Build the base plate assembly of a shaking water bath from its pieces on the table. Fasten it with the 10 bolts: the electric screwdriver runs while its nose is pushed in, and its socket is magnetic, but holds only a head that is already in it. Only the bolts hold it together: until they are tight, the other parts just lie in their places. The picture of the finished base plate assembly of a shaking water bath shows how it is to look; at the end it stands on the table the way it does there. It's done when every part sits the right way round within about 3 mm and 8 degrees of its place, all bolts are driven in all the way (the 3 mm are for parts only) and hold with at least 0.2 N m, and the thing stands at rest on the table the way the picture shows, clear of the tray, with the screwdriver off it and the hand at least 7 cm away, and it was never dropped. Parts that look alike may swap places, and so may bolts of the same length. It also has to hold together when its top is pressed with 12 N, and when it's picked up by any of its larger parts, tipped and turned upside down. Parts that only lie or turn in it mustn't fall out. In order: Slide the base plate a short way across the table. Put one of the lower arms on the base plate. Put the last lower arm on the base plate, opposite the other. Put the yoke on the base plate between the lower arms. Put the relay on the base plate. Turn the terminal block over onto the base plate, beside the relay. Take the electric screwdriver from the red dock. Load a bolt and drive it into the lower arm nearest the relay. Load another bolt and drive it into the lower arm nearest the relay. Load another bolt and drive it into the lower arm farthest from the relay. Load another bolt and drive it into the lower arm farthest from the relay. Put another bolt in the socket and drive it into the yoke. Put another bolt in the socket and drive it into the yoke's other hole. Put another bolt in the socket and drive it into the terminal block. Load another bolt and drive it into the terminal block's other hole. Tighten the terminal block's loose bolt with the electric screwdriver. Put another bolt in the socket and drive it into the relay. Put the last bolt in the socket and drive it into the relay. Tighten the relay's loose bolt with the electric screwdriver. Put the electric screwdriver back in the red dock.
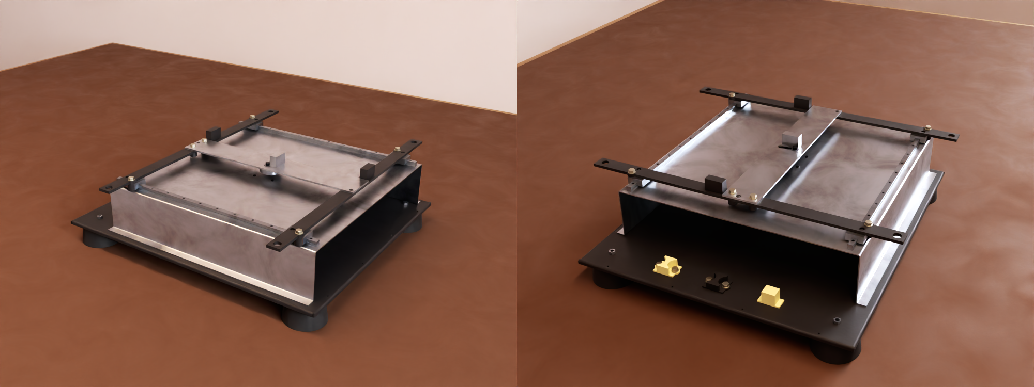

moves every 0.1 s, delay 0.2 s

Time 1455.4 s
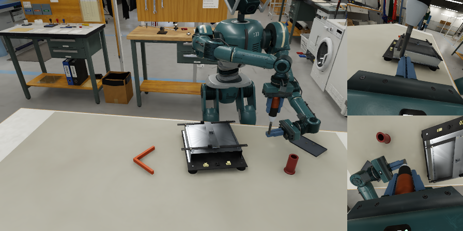C532 R608646484499600499401499511034e544590525 L606677484402514489488500599002e662660564

R500499501501539500500 L499501501500500502500
R499499501501538500500 L499501500500500502500
R500499500500538500500 L499501500500500503500
R500499499500530500500
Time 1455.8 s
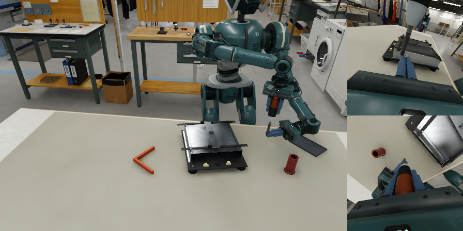C532 R608647484498600501418498557034e545589525 L606677484401511488488500599002e661660564

R499499499500502500500
R499499500500475500500
R500499501499461500500
R501498500500459500500
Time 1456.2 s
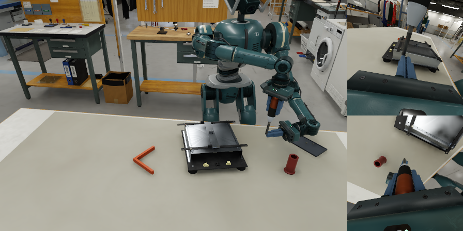C532 R607647483498600501432498573034e545589525 L606677484401509488488499599002e660660564

R501499500500458500500
R501500500500457499500
R499500500500456499500
R500499500500462499500
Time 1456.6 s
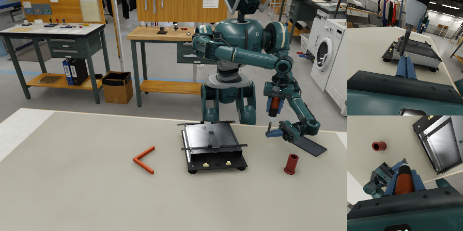C532 R608647484498600499401498515034e545590525 L606678484401509488488499599002e661660564

R500498500500483500500
R500499500500503500500
R500499500500507500500
hold
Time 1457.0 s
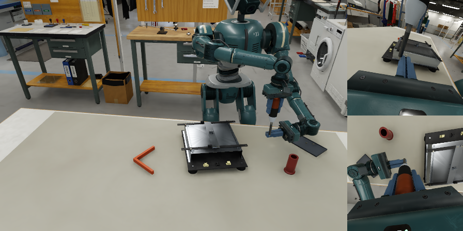C532 R608647484499600499401499486034e544591525 L606677484401509488488499599002e661660564

hold
hold
hold
hold
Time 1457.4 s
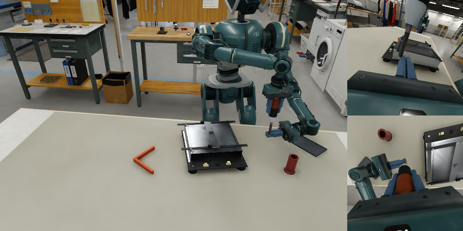C532 R608647484499600499401499489034e544591525 L606678484401509488488499599002e660660564

hold
hold
hold
hold
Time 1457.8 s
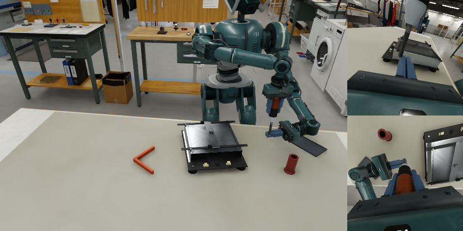C532 R608647484499600499401499489034e544591525 L606677484401509488488499599002e660660564

hold
hold
hold
hold
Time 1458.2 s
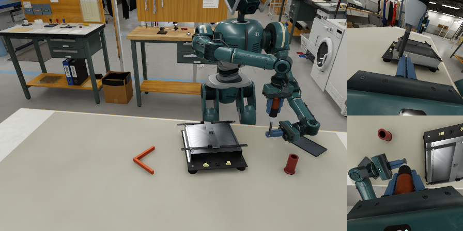C532 R608647484499600499401499489034e544591525 L606677484401509488488499599002e660660564

hold
hold
hold
R500499500500496500500 L500501500
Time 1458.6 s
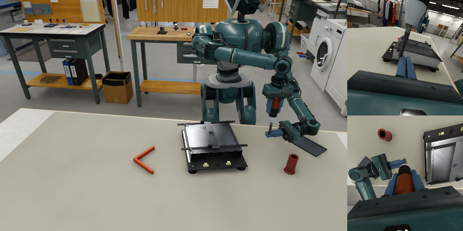C532 R608647484499600499401499489034e544591525 L606677484401509488488499599002e660660564

R500499501500487500500 L500503500
R500499501500484500500 L500504500
R500499500500490500500 L500503500
R500499500500501500500 L500504500
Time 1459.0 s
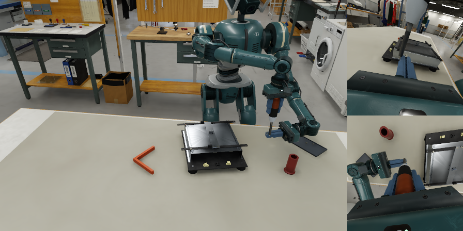C532 R608647484499600499403499475034e544591525 L606679484401509488488499599002e660659564

R500498501500513500500 L500505500
R500498501500516500500 L500505500
R500498500500510500500 L499505500
L499506499
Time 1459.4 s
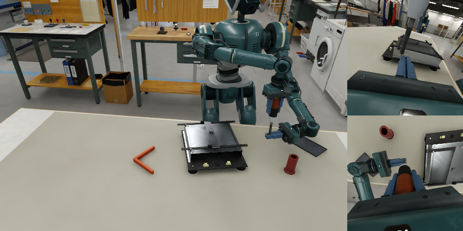C532 R608647484499600500401499486034e544591525 L606680484401509488488499599002e660659563

R500499500 L500505498
L501502498
hold
hold
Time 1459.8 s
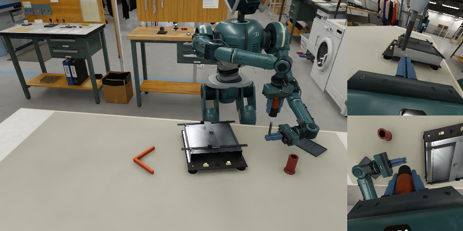C532 R608647484499600500401499489034e544591525 L606682483401509488488499599002e659658562

L500500500
hold
hold
L500500500
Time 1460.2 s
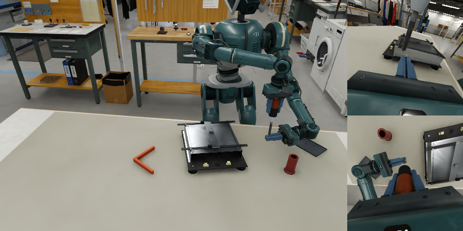C532 R608647484499600500401499489034e544591525 L606682483401509488488499599002e659658562

hold
hold
hold
hold
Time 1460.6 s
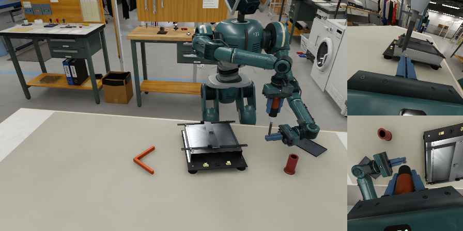C532 R608647484499600500401499489034e544591525 L606682483401509488488499599002e659658562

hold
hold
hold
hold
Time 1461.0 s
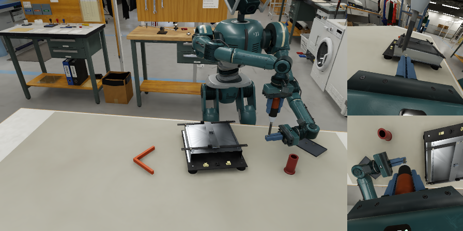C532 R608647484499600500401499489034e544591525 L606682483401509488488499599002e659658562

hold
hold
hold
hold
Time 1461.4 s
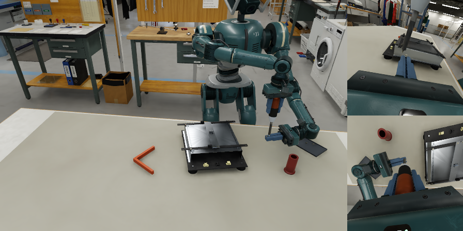C532 R608647484499600500401499489034e544591525 L606682483401509488488499599002e659658562

hold
hold
hold
hold
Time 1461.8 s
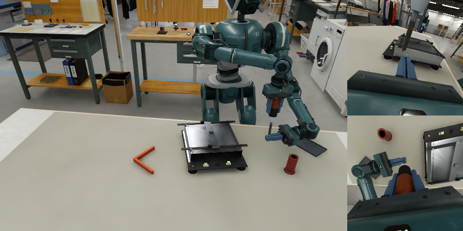C532 R608647484499600500401499489034e544591525 L606682483401509488488499599002e659658562

hold
hold
hold
hold
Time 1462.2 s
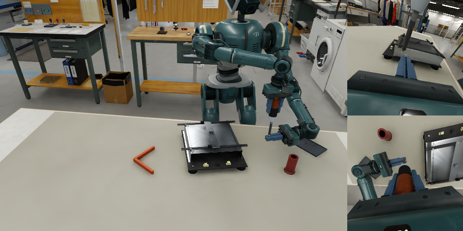C532 R608647484499600500401499488034e544591525 L606682483401509488488499599002e659658562

hold
hold
hold
hold
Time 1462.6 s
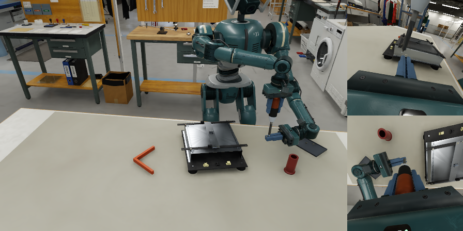C532 R608647484499600500401499488034e544591525 L606682483401509488488499599002e659658562

hold
hold
hold
hold
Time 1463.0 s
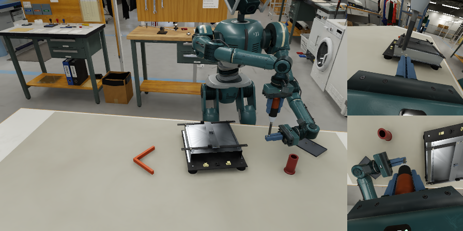C532 R608647484499600500401499488034e544591525 L606682483401509488488499599002e659658562

hold
hold
hold
hold
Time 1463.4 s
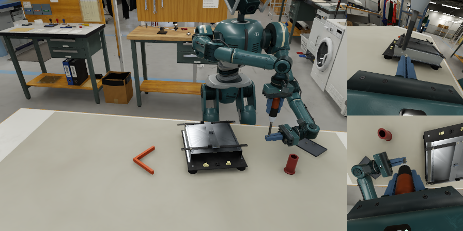C532 R608647484499600500401499488034e544591525 L606682483401509488488499599002e659658562

hold
hold
hold
hold
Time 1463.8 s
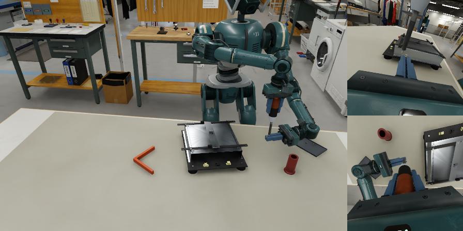C532 R608647484499600500401499488034e544591525 L606682483401509488488499599002e659658562

hold
hold
hold
hold
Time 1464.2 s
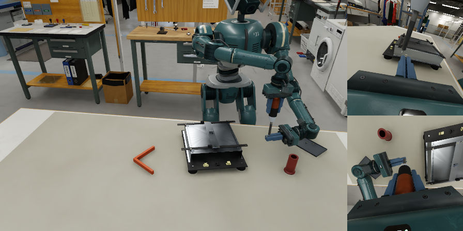C532 R608647484499600500401499488034e544591525 L606682483401509488488499599002e659658562

hold
hold
hold
hold
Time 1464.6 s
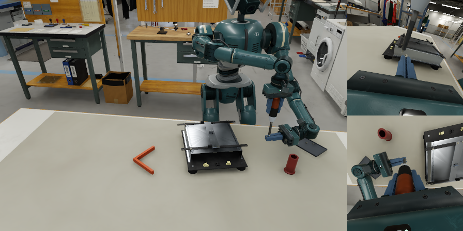C532 R608647484499600500401499488034e544591525 L606682483401509488488499599002e659658562

hold
hold
hold
hold
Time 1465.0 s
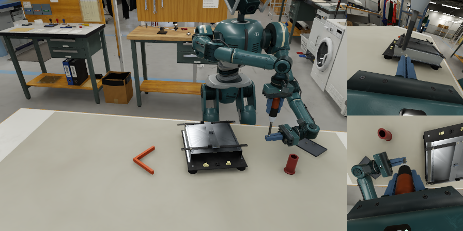C532 R608647484499600500401499488034e544591525 L606682483401509488488499599002e659658562

hold
hold
hold
hold
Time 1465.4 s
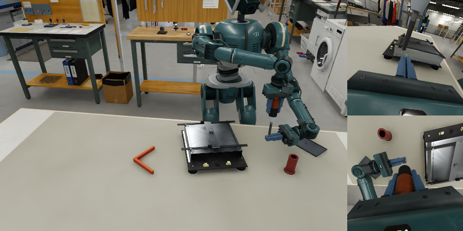C532 R608647484499600500401499488034e544591525 L606682483401509488488499599002e659658562

hold
hold
hold
hold
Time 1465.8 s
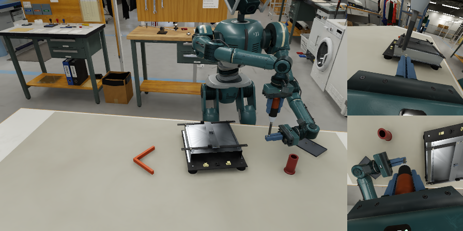C532 R608647484499600500401499488034e544591525 L606682483401509488488499599002e659658562

hold
hold
hold
hold
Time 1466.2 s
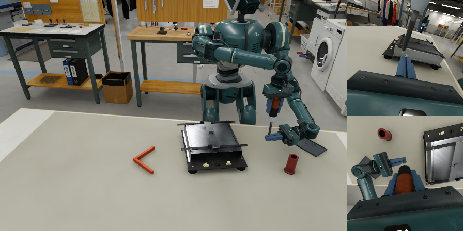C532 R608647484499600500401499488034e544591525 L606682483401509488488499599002e659658562

hold
hold
hold
hold
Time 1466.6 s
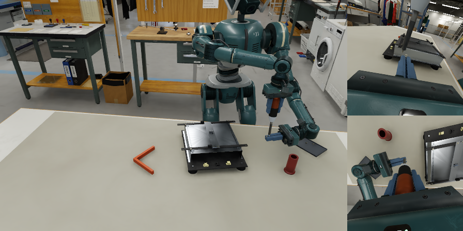C532 R608647484499600500401499488034e544591525 L606682483401509488488499599002e659658562

hold
hold
hold
hold
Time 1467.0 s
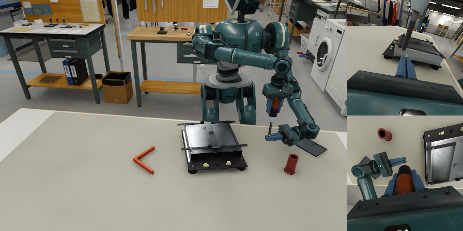C532 R608647484499600500401499488034e544591525 L606682483401509488488499599002e659658562

hold
hold
hold
hold
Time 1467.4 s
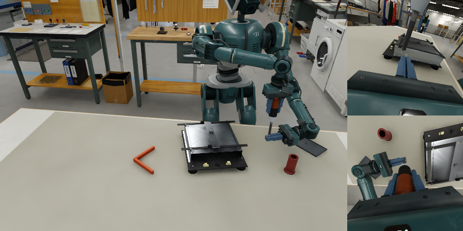C532 R608647484499600500401499488034e544591525 L606682483401509488488499599002e659658562

hold
hold
hold
hold
